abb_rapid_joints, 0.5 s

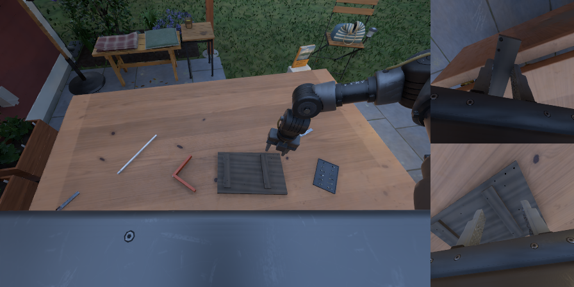R joints 87 34 -123 108 -58 -13 2, 445 -261 116, 1 -1 -100, -34 -94 1, 59. L joints 49 82 -127 48 -15 36 -30, 153 839 60, 0 0 -100, 90 -43 0, 29. Torso joints 833. Base. Head 0 60. Camera 110 2 752, 50 0 -86, 0 -100 0
T_ROB_R: MoveAbsJ [87.3,33.7,-123.2,108.3,-57.6,-13.1,1.6], vmax, fine, tool0;
T_ROB_R: g_MoveTo 59.1;
T_ROB_L: MoveAbsJ [48.7,82.4,-127.1,48.2,-14.7,35.7,-29.5], vmax, fine, tool0;
T_ROB_L: g_MoveTo 29.1;
Set_torso [833.0];
Set_base [0.0,0.0,0.0];
Set_head [-0.1,60.0];

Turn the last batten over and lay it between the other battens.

T_ROB_R: MoveAbsJ [87.2,41.3,-124.0,113.5,-57.6,-16.1,4.3], vmax, fine, tool0;
T_ROB_L: MoveAbsJ [59.6,76.1,-127.9,44.9,-27.7,34.1,-38.5], vmax, fine, tool0;
T_ROB_L: g_MoveTo 17.0;
Set_base [0.0,0.0,-11.9];
Set_head [0.0,60.0];
